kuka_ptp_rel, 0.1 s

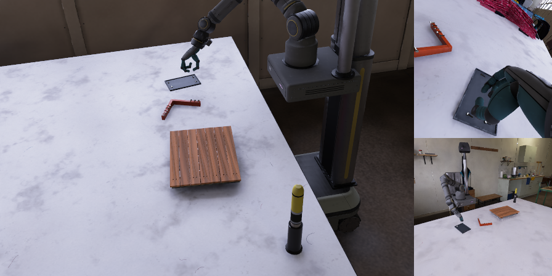R joints 69 54 43 97 -3 22 -36, 501 -181 819, -7 28 -96, 100 -1 -8, 5, tips 15 27 90, 15 52 92, 6 36 62. Torso joints 536. Base. Camera 687 1652 1802, -10 -80 -59, -98 17 -6

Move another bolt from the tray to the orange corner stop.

PTP_REL {A1 -0.60, A2 1.21, A3 -0.94, A4 -3.10, A5 -1.13, A6 2.50, A7 -1.37}
GRIP(4.8)
